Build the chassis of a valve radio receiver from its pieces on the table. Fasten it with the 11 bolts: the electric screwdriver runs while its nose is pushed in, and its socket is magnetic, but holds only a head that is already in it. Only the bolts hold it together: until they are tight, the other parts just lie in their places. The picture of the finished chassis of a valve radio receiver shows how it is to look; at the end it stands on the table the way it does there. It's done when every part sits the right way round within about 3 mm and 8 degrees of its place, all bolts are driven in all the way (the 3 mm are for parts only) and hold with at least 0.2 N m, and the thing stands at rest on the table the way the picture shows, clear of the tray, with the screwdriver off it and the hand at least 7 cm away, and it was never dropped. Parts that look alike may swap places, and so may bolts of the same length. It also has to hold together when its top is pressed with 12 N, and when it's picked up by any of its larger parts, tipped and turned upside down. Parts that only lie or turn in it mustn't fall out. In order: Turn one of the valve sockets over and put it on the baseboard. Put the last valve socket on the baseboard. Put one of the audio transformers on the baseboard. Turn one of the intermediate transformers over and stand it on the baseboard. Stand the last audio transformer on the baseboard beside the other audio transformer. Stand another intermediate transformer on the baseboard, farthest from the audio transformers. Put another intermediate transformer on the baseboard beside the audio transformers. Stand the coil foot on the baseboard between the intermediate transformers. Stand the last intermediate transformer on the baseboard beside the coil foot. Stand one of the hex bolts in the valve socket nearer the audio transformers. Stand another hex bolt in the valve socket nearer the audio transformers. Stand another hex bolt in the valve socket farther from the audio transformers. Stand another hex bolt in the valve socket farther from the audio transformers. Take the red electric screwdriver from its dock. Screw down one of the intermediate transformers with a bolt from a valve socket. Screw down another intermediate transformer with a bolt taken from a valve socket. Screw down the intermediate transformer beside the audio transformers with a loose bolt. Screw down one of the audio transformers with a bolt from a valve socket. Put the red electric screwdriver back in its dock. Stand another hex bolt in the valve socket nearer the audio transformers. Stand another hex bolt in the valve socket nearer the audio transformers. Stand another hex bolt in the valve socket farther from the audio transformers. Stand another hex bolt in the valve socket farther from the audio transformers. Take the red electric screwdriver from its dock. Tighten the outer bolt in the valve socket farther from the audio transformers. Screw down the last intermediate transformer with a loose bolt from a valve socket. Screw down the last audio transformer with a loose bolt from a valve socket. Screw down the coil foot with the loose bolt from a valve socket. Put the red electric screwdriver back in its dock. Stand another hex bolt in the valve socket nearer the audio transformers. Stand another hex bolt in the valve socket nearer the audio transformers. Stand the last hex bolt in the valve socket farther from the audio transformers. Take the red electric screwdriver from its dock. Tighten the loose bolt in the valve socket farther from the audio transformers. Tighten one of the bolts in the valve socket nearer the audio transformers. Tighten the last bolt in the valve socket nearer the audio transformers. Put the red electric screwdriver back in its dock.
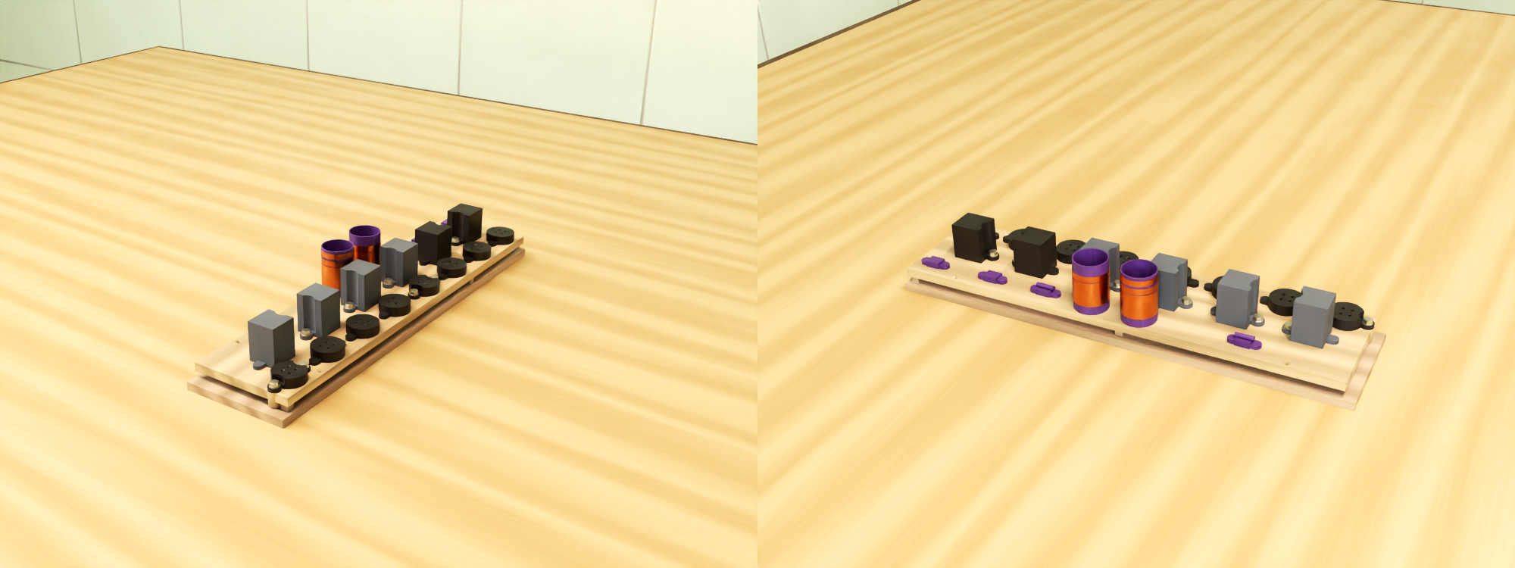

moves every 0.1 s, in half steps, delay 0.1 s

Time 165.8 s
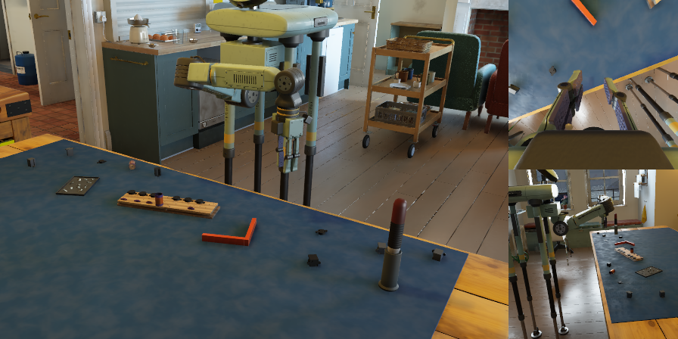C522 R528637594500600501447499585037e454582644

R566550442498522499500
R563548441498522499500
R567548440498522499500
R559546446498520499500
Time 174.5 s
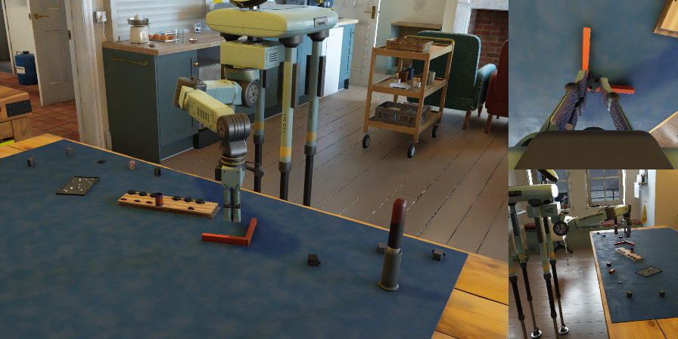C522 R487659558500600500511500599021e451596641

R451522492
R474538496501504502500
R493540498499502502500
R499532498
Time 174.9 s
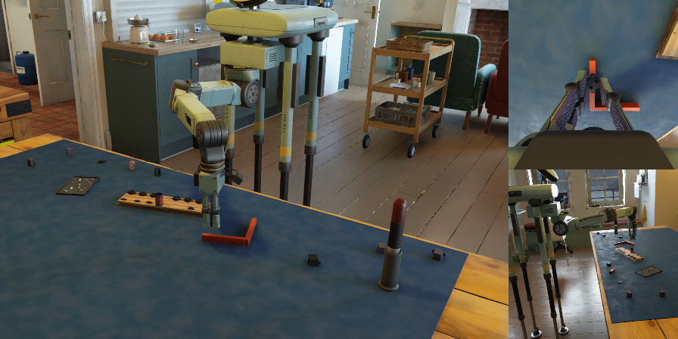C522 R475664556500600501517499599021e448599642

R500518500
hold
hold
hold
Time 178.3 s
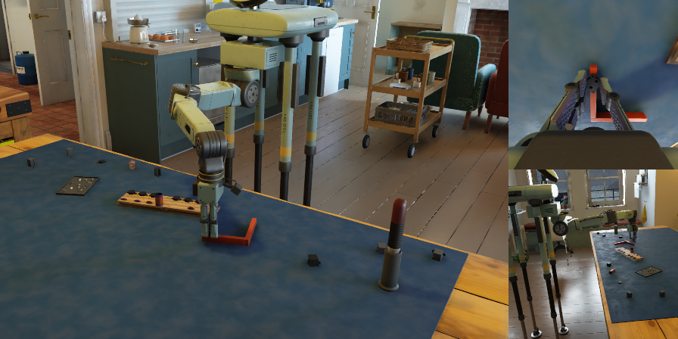C522 R474670556499600500517500599021e447602642

R500506500
R500500500
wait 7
R500500500500500500515
R500500500500500500503
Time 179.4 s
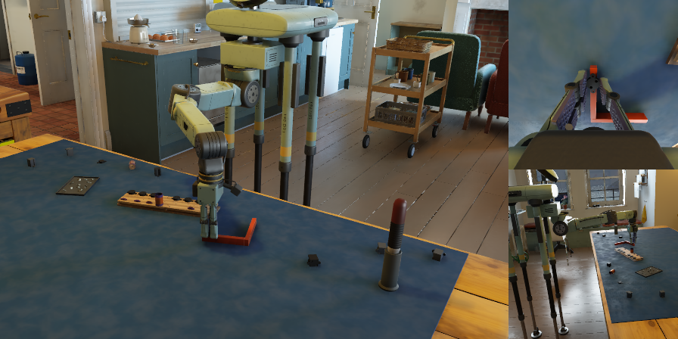C522 R474670556499600500517500599021e447602642

hold
R500502500
R498504501500500500510
hold
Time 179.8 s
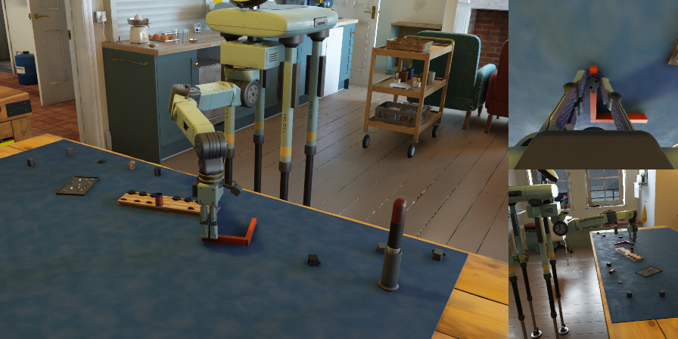C522 R474670556499600500517500599024e447602642

hold
hold
R500500500501500496500
R500500500498500486500
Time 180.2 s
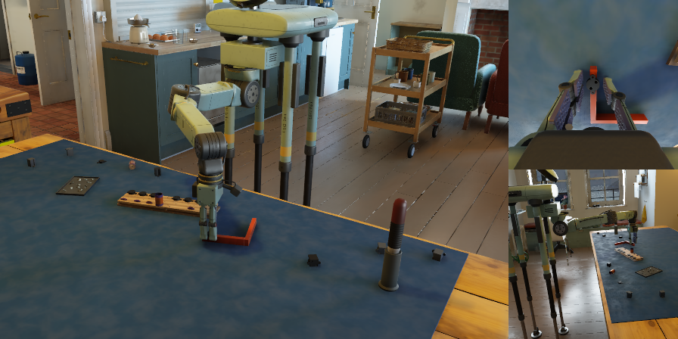C522 R474671556500600500517500599034e447602642

R498498501496500472500
R496498501493500458500
R494500500491500449500
R494500500489500443500
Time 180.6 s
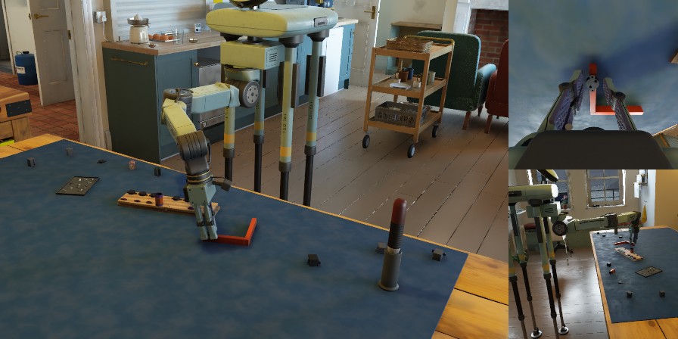C522 R474670556524597496517500599034e440607646

R494500500491500442500
R494502500491500442500
R496504499491498442500
R496504499491500442500
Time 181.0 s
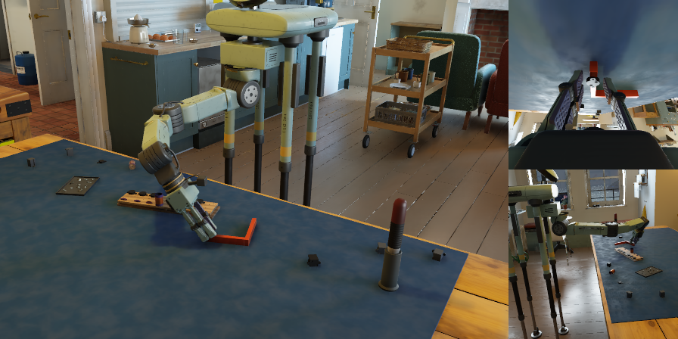C522 R472671556562578490516500599034e432620653

R498504501491500442500
R498504501491500444500
R498506501490500447500
R500506500493500458500
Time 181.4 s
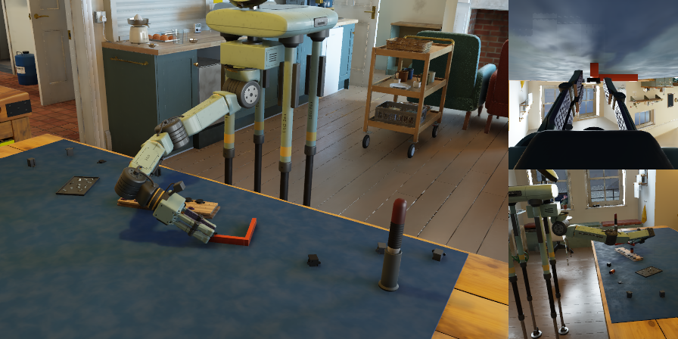C522 R472671556588544485516500599034e434635654

R502504499496500472500
R502502499498500486500
R500502500
hold
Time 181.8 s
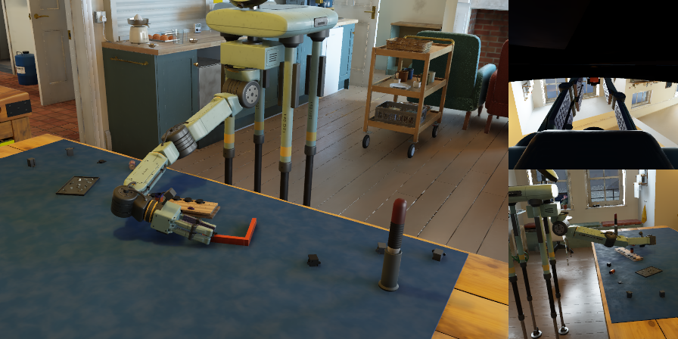C522 R471672556595527484517500599034e440640651

hold
hold
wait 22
R500500500500500500479
hold
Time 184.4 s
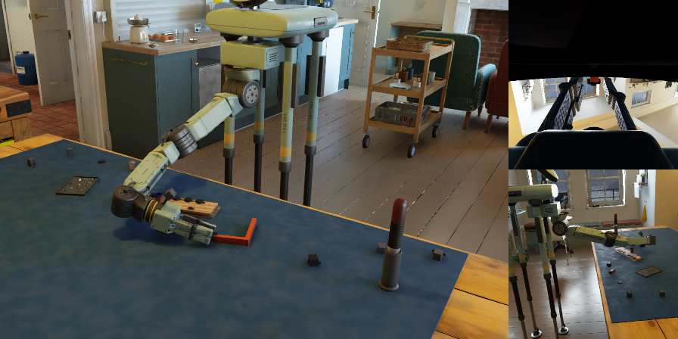C522 R472672556595527484516500599034e441640651

hold
hold
hold
hold
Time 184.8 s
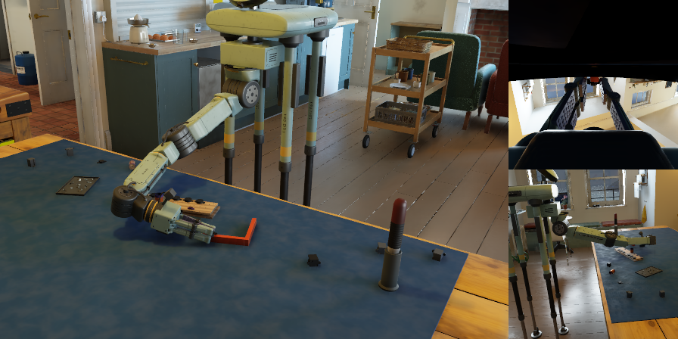C522 R472672556595527484516500599022e441640651

hold
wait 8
R500494500
R500482500
R500474500502500499500
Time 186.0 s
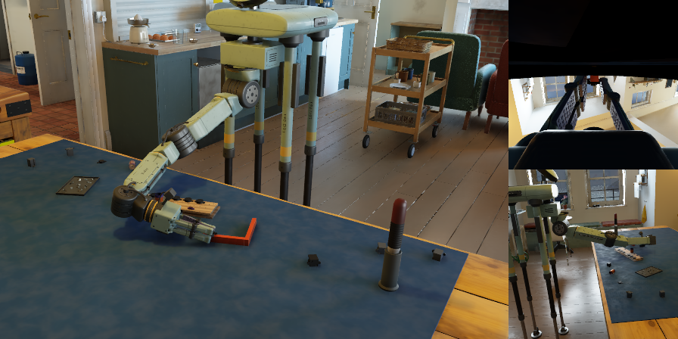C522 R472672556595527484516500599022e440640651

R498474501504500501500
R498478501516504497500
R499480498530510495500
R501484498546514494500
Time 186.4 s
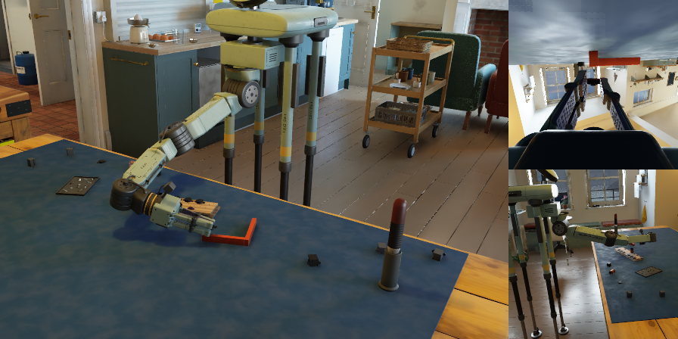C522 R471666556595528485518494598022e438638652

R501486498561518494500
R501488498574522490500
R501486498584528489500
R501488498595530488500
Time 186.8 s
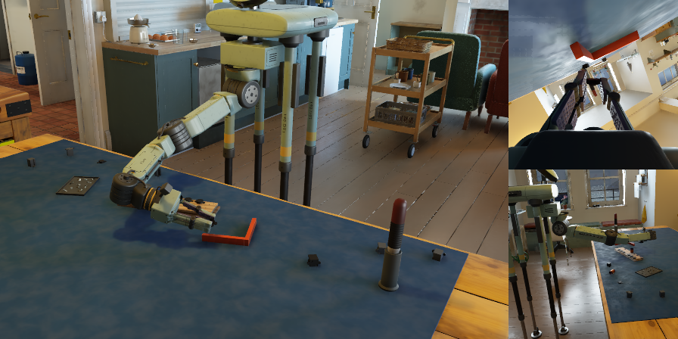C522 R472663556594529484530444577022e436635653

R499490498601532488500
R502494499577526491500
R500498500532512496500
hold
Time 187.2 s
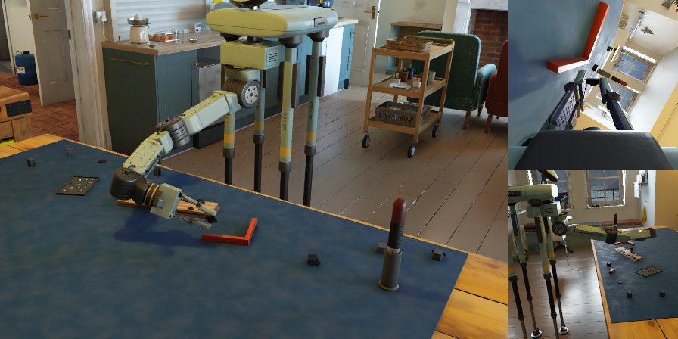C522 R472661555593532484536411527022e435632653

R500500500
R500500500500500500500
R500500500
R500500500508502500500
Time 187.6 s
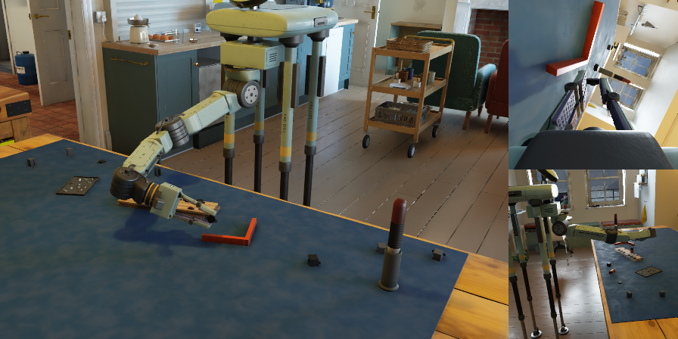C522 R472661555593532484535410524022e435632653

R500500500548516494500
R501498502588532488500
R501498502605538487500
R501500502607540486500e490476503
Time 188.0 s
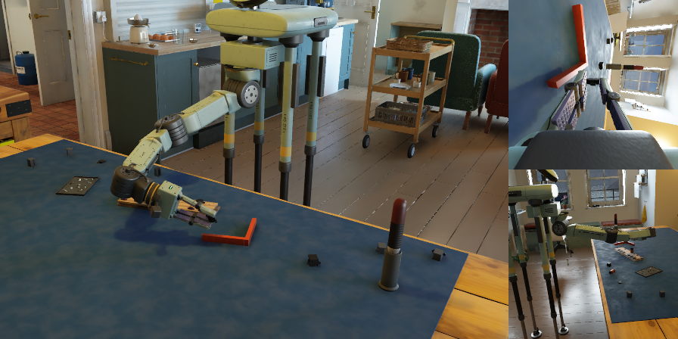C522 R472661556593534484530407476022e434631653

R501502502601538488500
R499504502597538489500
R501506502591536489500
R501506502581532490500
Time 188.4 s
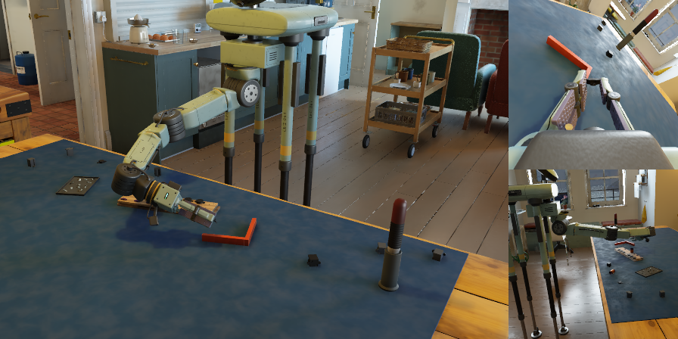C522 R472661556591538484506449414022e432627654

R501508502567526492500
R502510501552522492500
R502514501534516496500
R500516500522510497500
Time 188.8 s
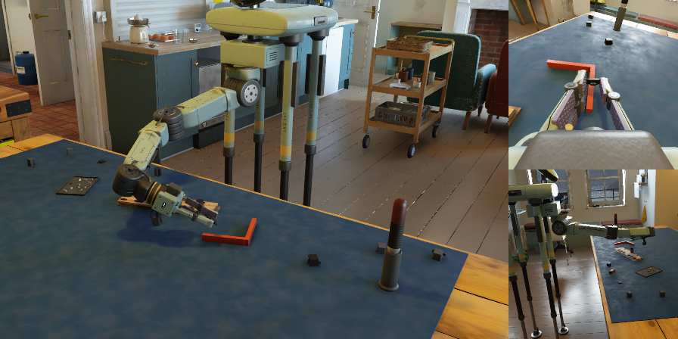C522 R472663556591539485486493401022e432625654

R498518501510504499500
R500522500
R500524500
R500524500500500500500
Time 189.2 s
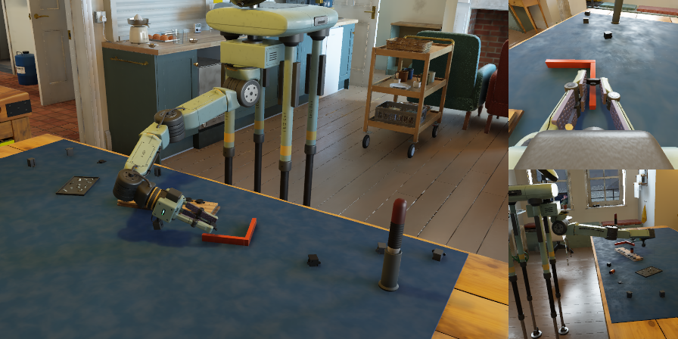C522 R472668556591539485484500401022e433626653

R500516500
hold
hold
hold
hold
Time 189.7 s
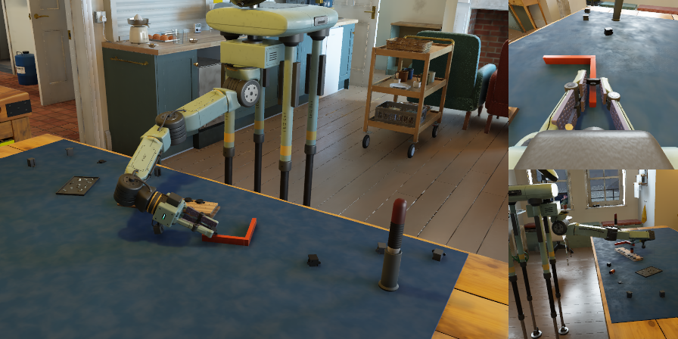C522 R472670556591539485483500401022e434628653

R500498500
R500500500
R498502501
R499506502
R500506500
